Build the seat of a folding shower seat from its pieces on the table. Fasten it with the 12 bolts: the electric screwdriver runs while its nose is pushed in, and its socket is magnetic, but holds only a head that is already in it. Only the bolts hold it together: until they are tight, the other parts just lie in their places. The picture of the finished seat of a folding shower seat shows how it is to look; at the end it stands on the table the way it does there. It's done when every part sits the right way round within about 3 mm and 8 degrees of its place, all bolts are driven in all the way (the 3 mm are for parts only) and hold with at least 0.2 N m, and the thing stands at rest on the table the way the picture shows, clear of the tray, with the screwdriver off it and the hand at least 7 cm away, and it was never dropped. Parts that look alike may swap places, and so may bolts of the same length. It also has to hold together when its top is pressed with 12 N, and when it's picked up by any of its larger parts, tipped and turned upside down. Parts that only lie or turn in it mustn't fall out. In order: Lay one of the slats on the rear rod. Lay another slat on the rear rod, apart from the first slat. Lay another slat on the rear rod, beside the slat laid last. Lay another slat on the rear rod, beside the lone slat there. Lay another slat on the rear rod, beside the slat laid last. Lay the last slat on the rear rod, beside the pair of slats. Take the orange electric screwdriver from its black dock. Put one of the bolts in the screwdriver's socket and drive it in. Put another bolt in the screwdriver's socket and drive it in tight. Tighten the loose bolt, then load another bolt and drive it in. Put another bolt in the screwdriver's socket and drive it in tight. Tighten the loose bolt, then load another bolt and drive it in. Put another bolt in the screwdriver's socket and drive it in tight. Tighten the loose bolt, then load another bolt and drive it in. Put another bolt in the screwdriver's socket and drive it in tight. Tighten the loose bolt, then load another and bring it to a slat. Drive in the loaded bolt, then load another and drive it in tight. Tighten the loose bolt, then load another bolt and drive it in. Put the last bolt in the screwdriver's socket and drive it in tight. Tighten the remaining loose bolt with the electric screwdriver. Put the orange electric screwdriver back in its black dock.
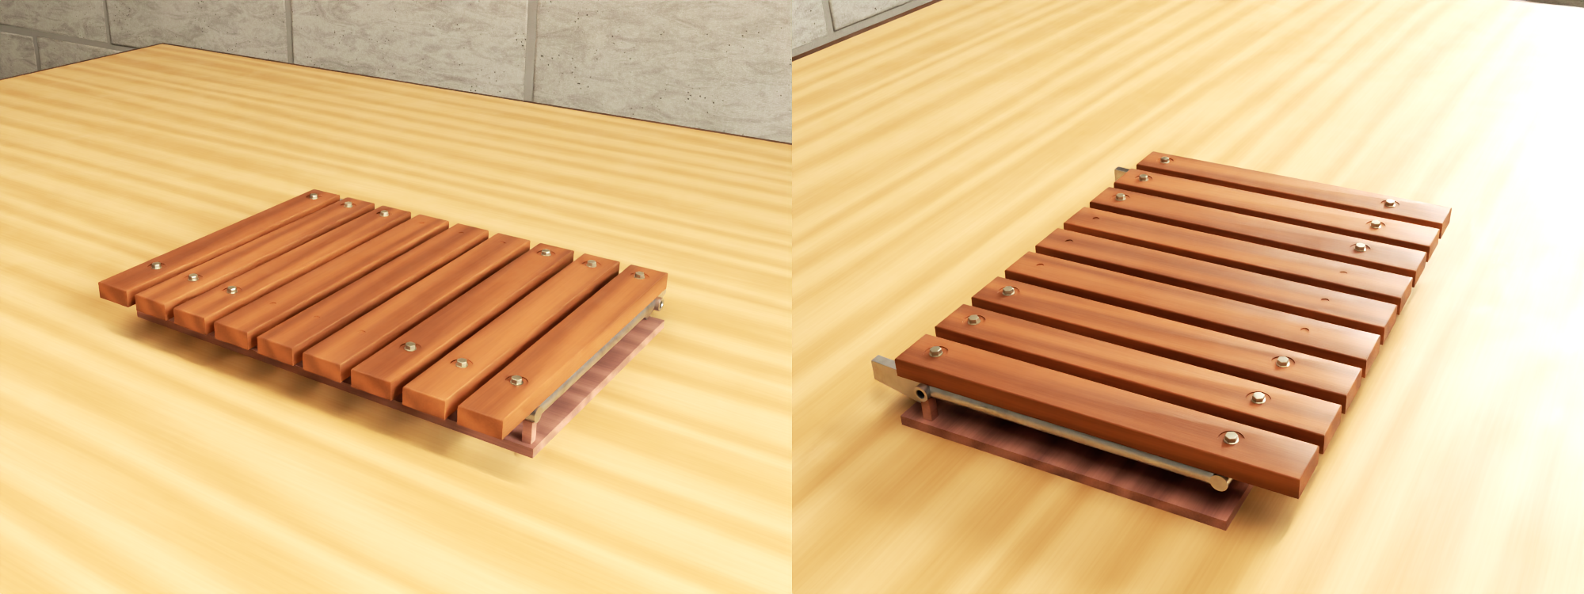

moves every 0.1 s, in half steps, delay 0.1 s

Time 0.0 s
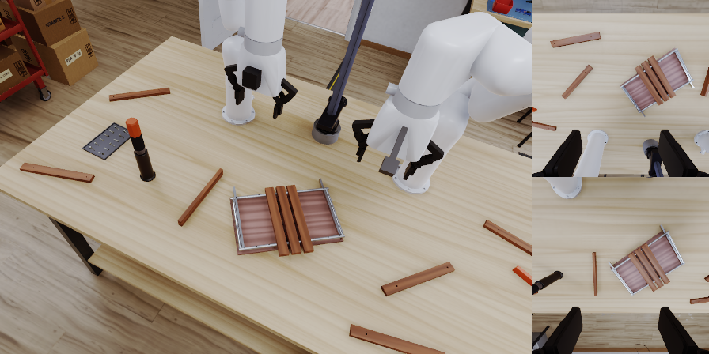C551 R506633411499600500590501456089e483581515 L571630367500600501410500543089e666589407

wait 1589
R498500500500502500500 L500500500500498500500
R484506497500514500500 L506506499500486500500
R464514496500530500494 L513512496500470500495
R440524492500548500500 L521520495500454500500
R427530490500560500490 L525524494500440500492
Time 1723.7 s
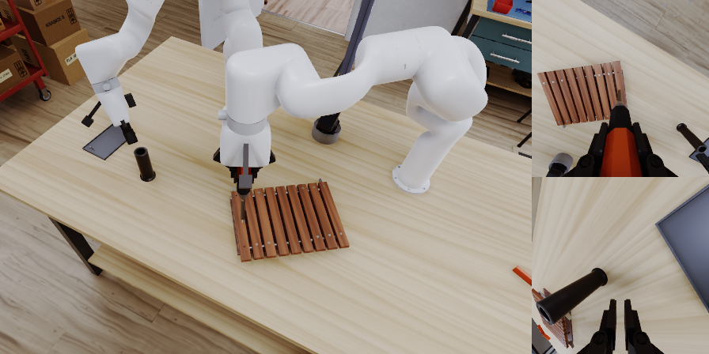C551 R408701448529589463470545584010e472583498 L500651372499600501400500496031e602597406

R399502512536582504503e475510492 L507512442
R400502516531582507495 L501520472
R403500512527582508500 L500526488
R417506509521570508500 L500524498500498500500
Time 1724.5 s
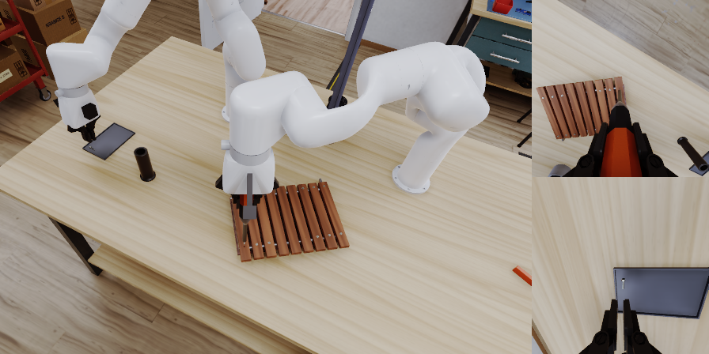C551 R375707451498599485553514584007e459589490 L502657362499600501400499495031e601600401

R504516499500500500500
hold
hold
hold
R500500500
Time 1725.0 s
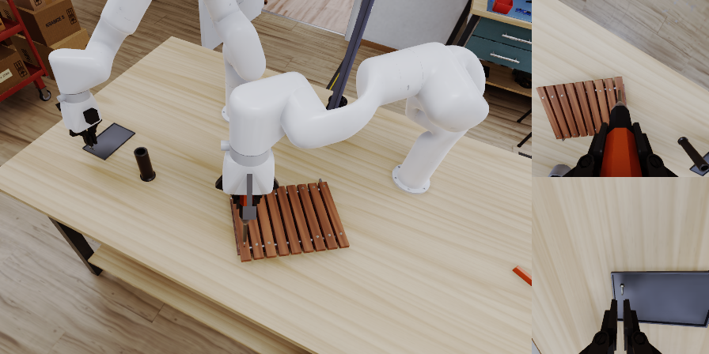C551 R376709451498599485553514584007e458590489 L502657362499600501400499495031e601600401

hold
hold
hold
hold
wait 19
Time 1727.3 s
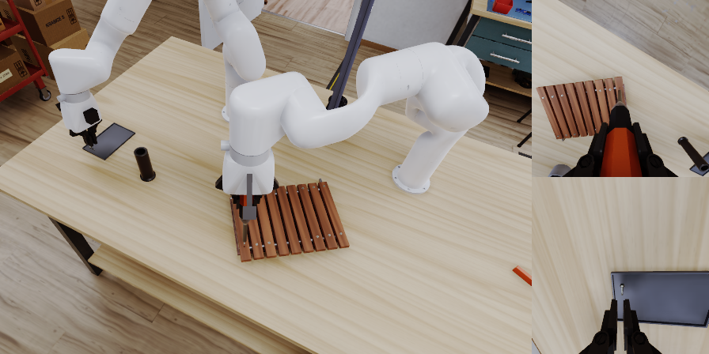C551 R376709451498599485553514584007e458590489 L502657362499600501400499495031e601600401

hold
hold
hold
hold
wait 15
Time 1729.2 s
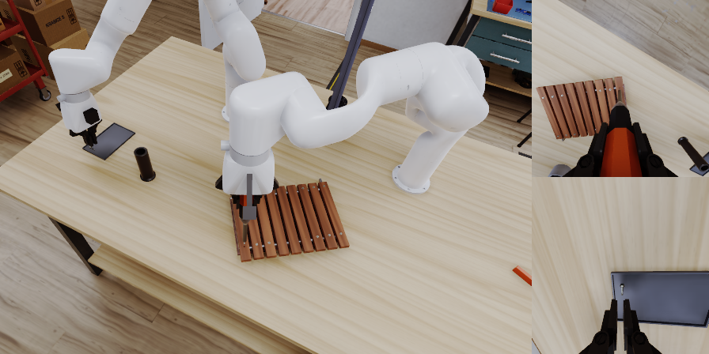C551 R376709451498599485553514584007e458590489 L502657362499600501400499495031e601600401

hold
hold
hold
hold
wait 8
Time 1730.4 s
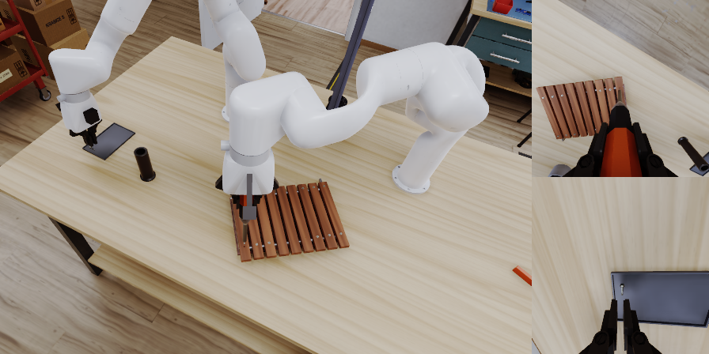C551 R376709451498599485553514584007e458590489 L502657362499600501400499495031e601600401

hold
hold
hold
hold
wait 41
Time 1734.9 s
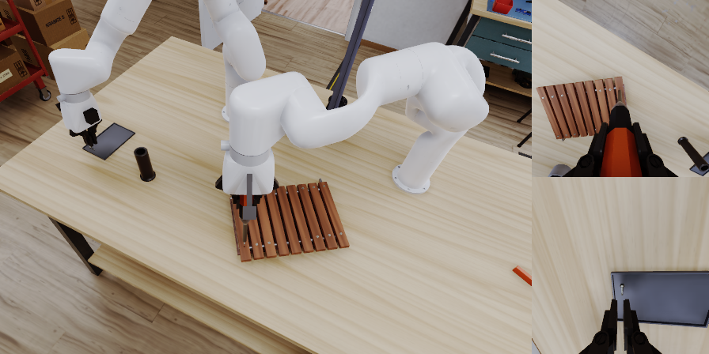C551 R376709451498599485553514584007e458590489 L502657362499600501400499495031e601600401

hold
hold
hold
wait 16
L500500500
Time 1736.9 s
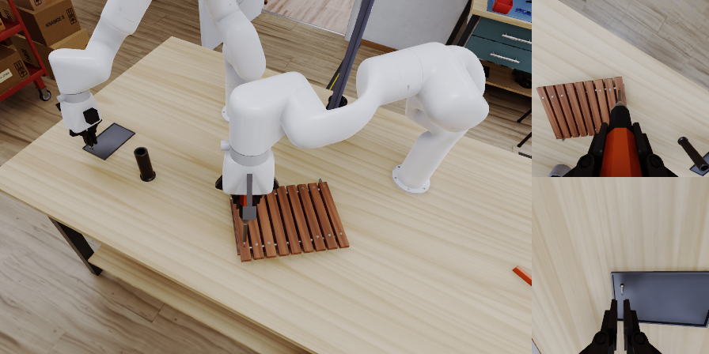C551 R376709451498599485553514584007e458590489 L502657362499600501400499495031e601600401

L500502500
L500504500
L500504500
L500506500
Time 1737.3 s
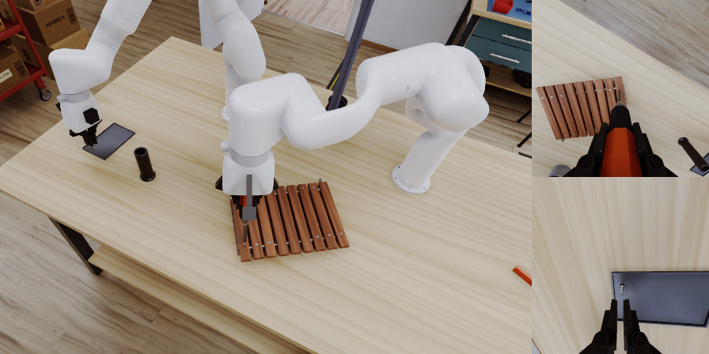C551 R376709451498599485553514584007e458590489 L502658362499600501400499495031e601600401

L500506500
L500506500
L500506500
L500506500
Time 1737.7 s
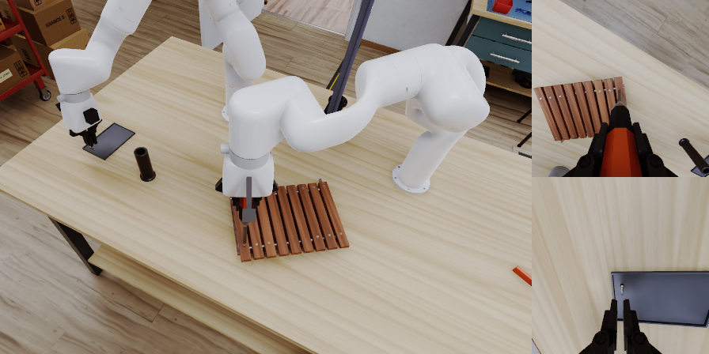C551 R376709451498599485553514584007e458590489 L502660362499600501400499495031e601600401

L500504500
L500504500
L500506500
L500506500
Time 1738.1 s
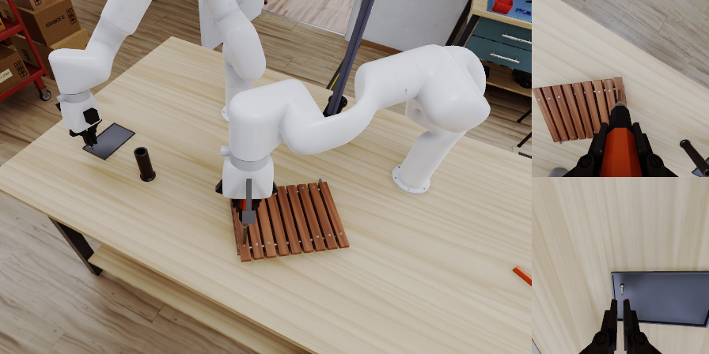C551 R376709451498599485553514584007e458590489 L502661362499600501400499495031e602600401

L500506500
L500502500
hold
hold
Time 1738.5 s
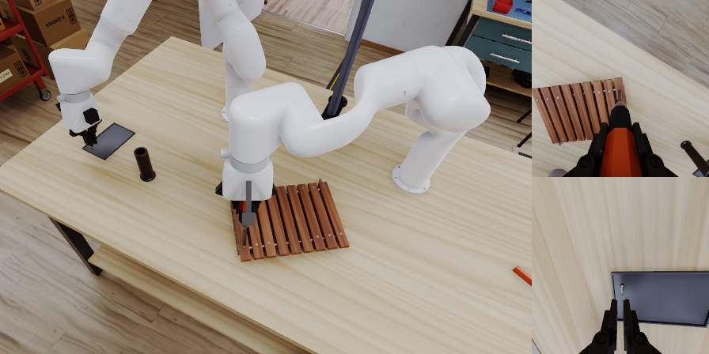C551 R376709451498599485553514584007e458590489 L502663362499600501400499495031e602600401

hold
L500498500
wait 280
L500500500
L502502500
L502504500
L500502502
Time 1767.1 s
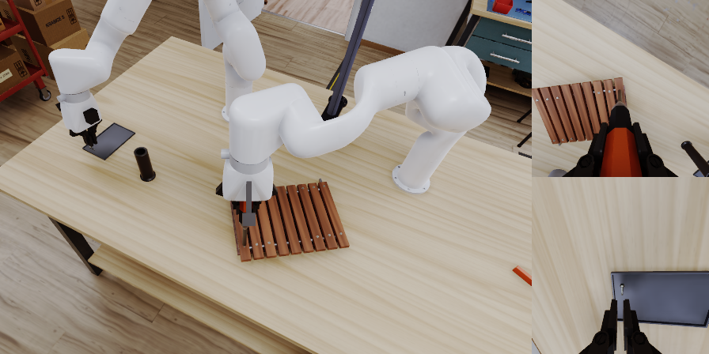C551 R376709451498599485553514584007e458590489 L502663362499600501400499495031e602600401

L500502502
L500504502
L500506502
hold
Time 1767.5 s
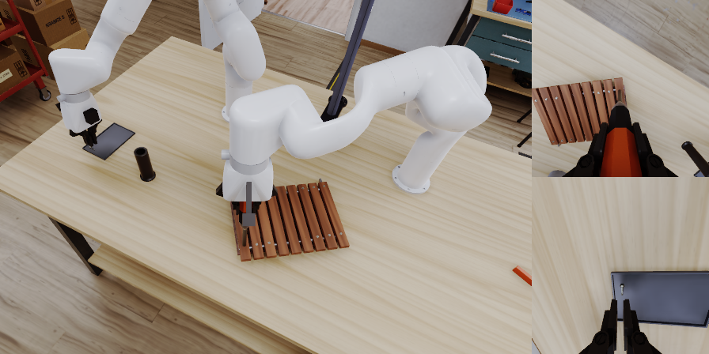C551 R376709451498599485553514584007e458590489 L502664362499600501400499495031e602600401

L500504502
hold
hold
hold
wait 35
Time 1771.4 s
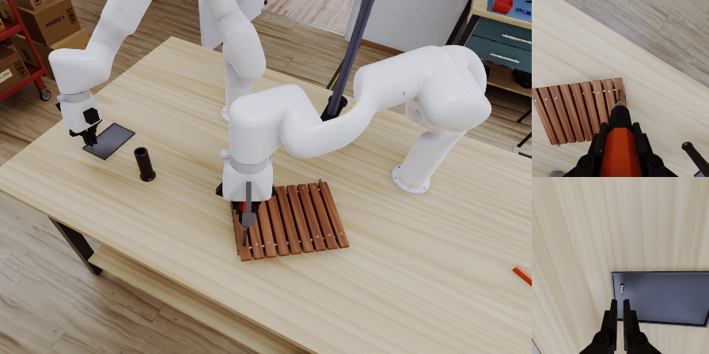C551 R376709451498599485553514584007e458590489 L502664362499600500400499495031e602600401

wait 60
L502508500
L504516499
R500506500500502500500 L506522499
R502520498500504500500 L504520499
R504530499500506500500
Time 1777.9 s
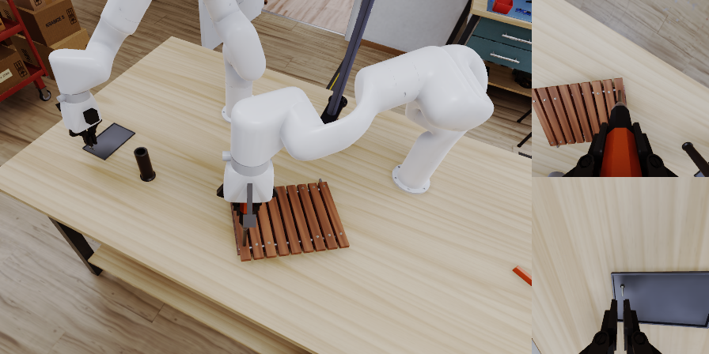C551 R376710451498599485554514583007e457591489 L502665362499600501400499495031e603600401

R502524498
R498512500 L502516502
R500510500500502500500
R500510500 L502518500
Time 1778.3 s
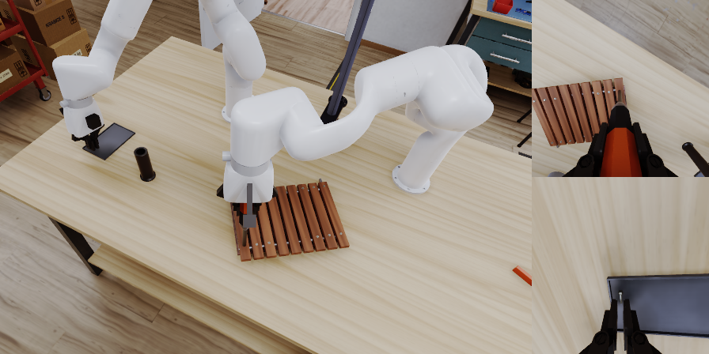C551 R376714451497599485556514582007e455592488 L502665362499600500400499495031e602600401

R500510500 L502518500
R500508500
R504504503
R505502507 L502518500
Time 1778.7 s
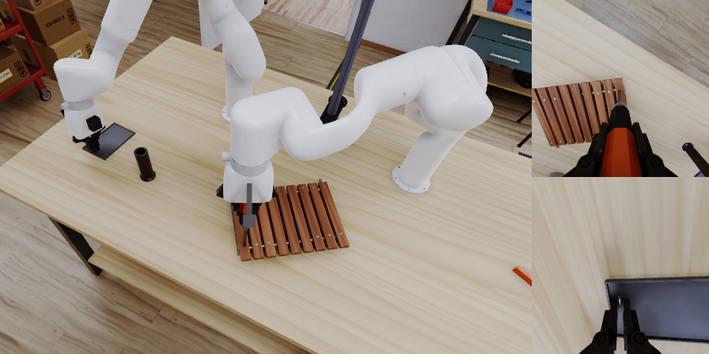C551 R376716451497599485556514582007e455592488 L502665362499600500400499495031e602600401

R503500507
R503500505501500496500
R500498502500498488500 L502518500
R496498501497498479500 L502516500
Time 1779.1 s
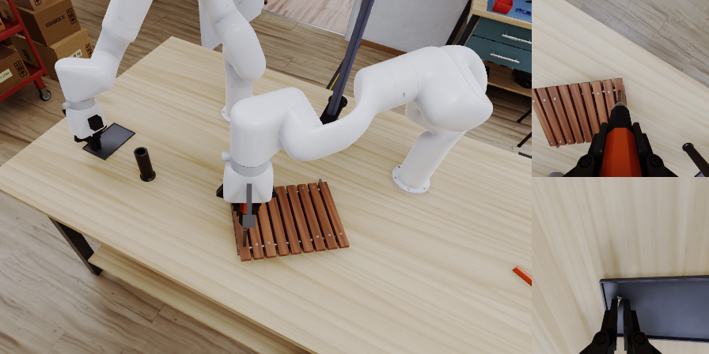C551 R377716452501599485556512582007e454592488 L502666362499600500400499495031e602600401

R496500501498498475500 L500508500
R498502500497498479500 L500500500
L498494500
R498502502499500496493 L498492500
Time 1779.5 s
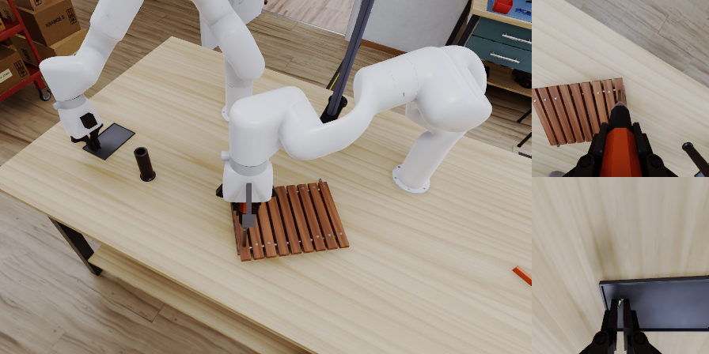C551 R376716452514598484556506583007e450595488 L502665362499600501400499495031e602600401

L498488498
L500486498
hold
hold
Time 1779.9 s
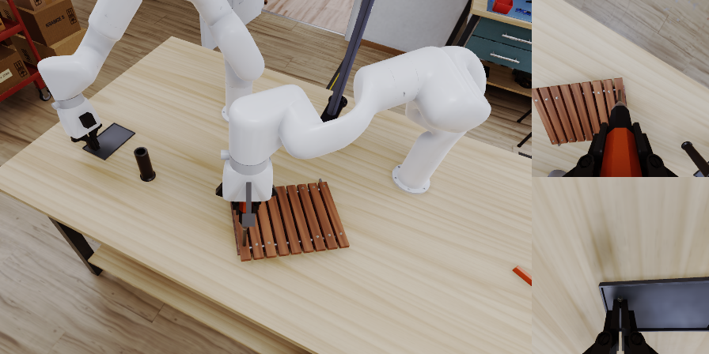C551 R376716452515597483556506582002e449596488 L502663362499600501400499495031e602600401

hold
L500498500
hold
hold
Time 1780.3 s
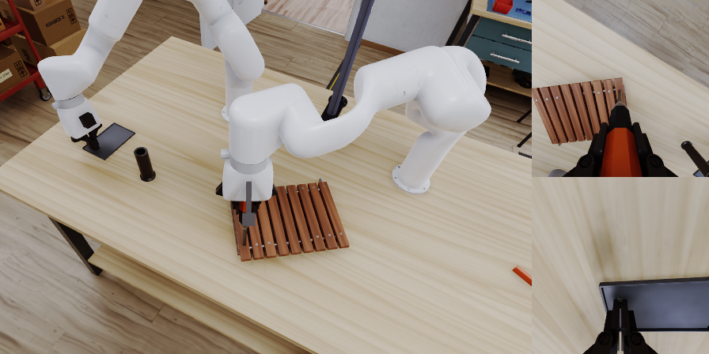C551 R376716452515598483556506582002e449596488 L502663362499600501400499495031e602600401

hold
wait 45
R500496500 L500496502
R500476502 L496488512
R504456503498496500500 L493480527500502500500
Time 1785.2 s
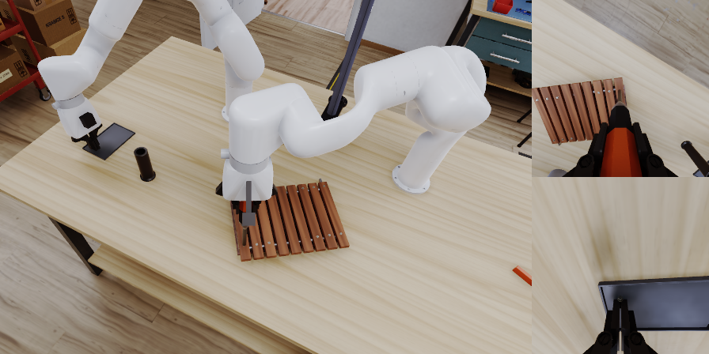C551 R376715452515597483556505582002e450595488 L502663363499600501400499495031e602600401

R518452503492484501500 L491474557
R547470508484466497500 L487476581498502500500
R575484514474444498500 L482474598500504500500
R590490519466430498500 L483470601500504500500
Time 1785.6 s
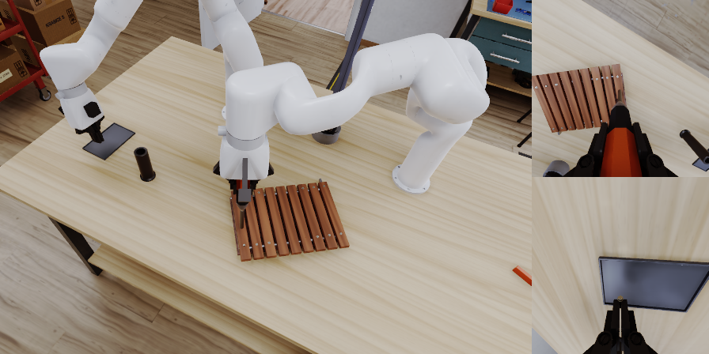C551 R383707453519596479541512590002e455591492 L499658376499600500400499497031e602598405

R602494521460422497500 L486470599500502500500
R608496522458422499500 L484472607500504500500
R610494520453422502500 L484474607
R609494518451426504500 L485474601500502500500
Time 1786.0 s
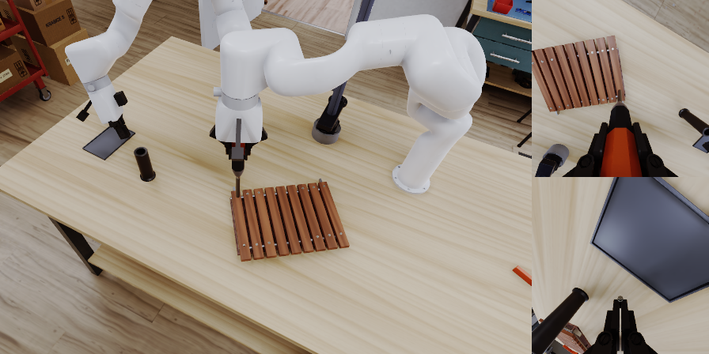C551 R407706459536587465482543589002e465585499 L495652399500600500400500499031e601595413

R607490517446428507500 L485476603502504500500
R608490512442430509500 L483478603
R605492501439432512500 L482480598500504500500
R606494487437434514500 L483480592
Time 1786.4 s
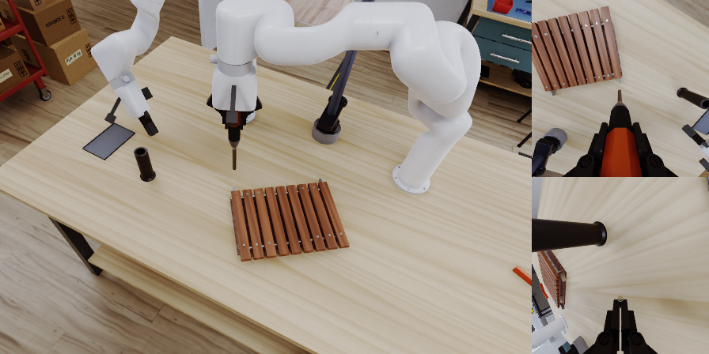C551 R429704461551573455442568545002e472583502 L492648420500600501400500501031e598596418

R599494476437440516500 L487484577500502500500
R597494467434444518500 L491494555500502500500
R596494461430448519500 L495508530
R597494455428450521500 L499518516
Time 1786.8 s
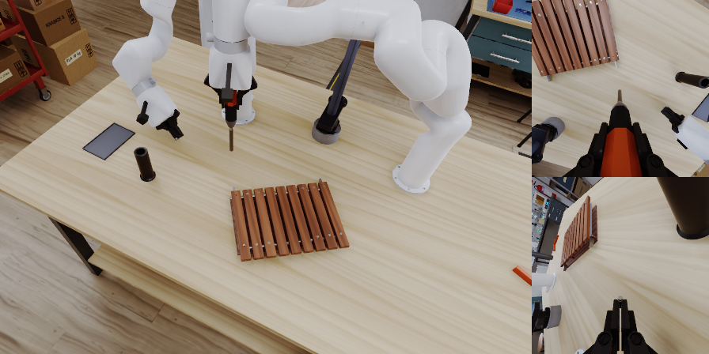C551 R450703455563557448427566484002e474582502 L489647433500600501400500503031e594597422

R599496453425454524500 L500514502
R597496455425460526500
R598496457421464526500
R590494460427470523500e464512494
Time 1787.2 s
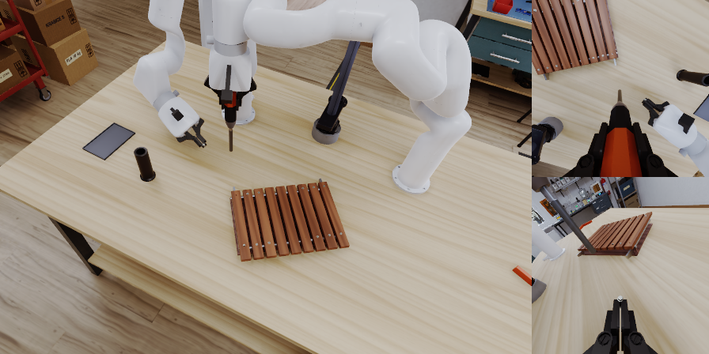C551 R471702446572538442432529433002e470583500 L489649433499600501400499503031e595597422

R577496462444476517500
R563500464462484512500
R548502469481492507500
R534502475
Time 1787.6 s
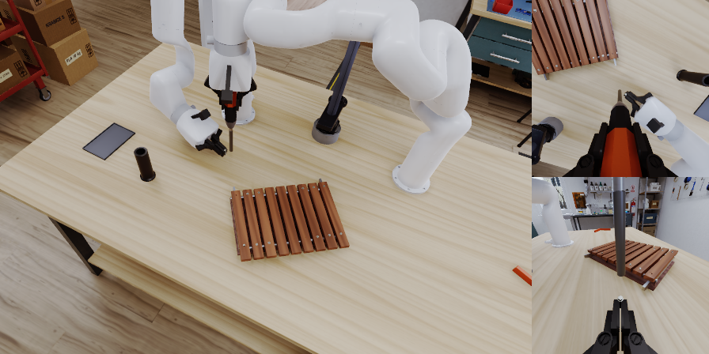C551 R483702439577527442440502420002e466585498 L489649433499600501400499503031e595597422

R516500486
hold
hold
hold
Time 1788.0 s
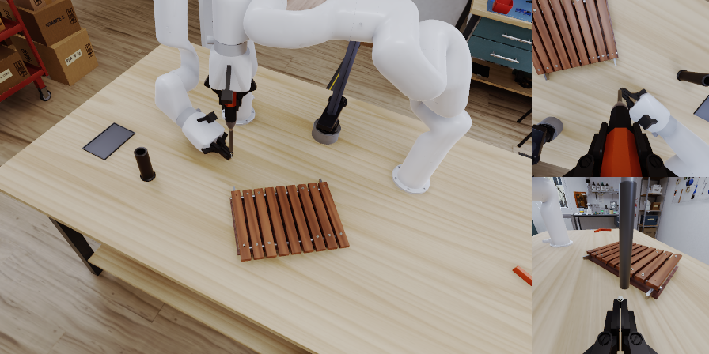C551 R487702437577527442440501420002e466585496 L489649433499600501400499503031e595597422

hold
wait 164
L500500500
L500504502
L501506504
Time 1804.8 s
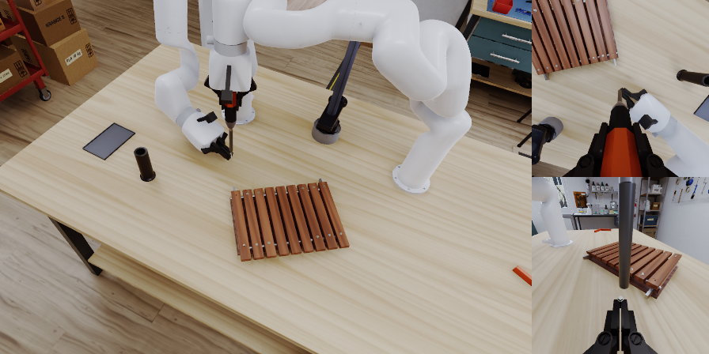C551 R487702437577527442440501420002e466585496 L489649433499600501400499503031e595597422

L499506504
L500506502
L500508502
L502510502
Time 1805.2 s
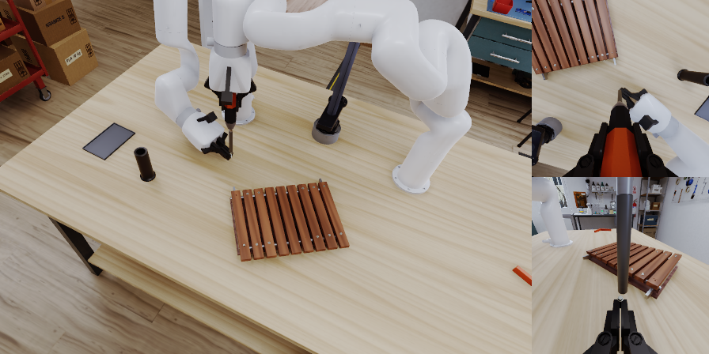C551 R487702437577527442440501420002e466585496 L489650434499600501400499503031e595597422

L499506504
L499504504
L500502502
hold
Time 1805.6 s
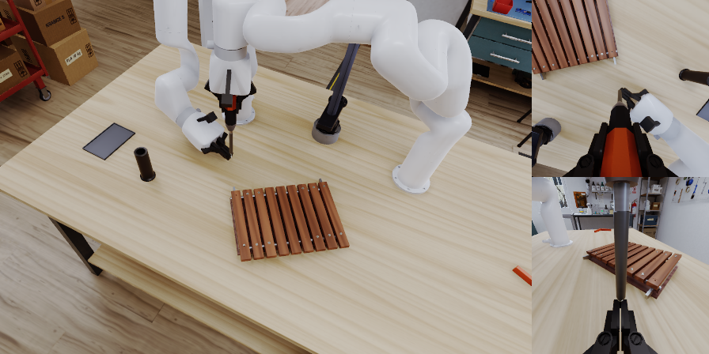C551 R487702437577527442440501420002e466585496 L489653435499600501400499503031e595597422

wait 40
L500502500
L500508500
L500510500
L500514498
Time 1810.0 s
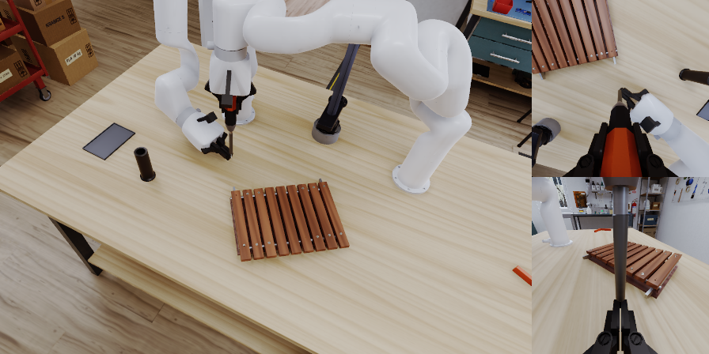C551 R487703437577528442440501420002e466585496 L489653435499600501400499503031e595597422

hold
hold
L502504500
L502500500
